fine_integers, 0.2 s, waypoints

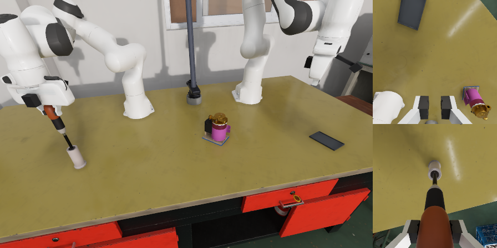R 449 -596 265, 1 1 -100, 34 94 1, 34. L 500 371 291, 1 0 -100, 63 -78 0, 14. Camera 1067 -222 563, -82 12 -56, 18 98 -4
44936,-59560,26500,5407,30841,114,3426,50020,37067,29149,29623,10456,84,1405

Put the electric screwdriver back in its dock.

44898,-59647,24100,5399,30759,-19,2843,50008,37068,29153,29624,10461,83,1405
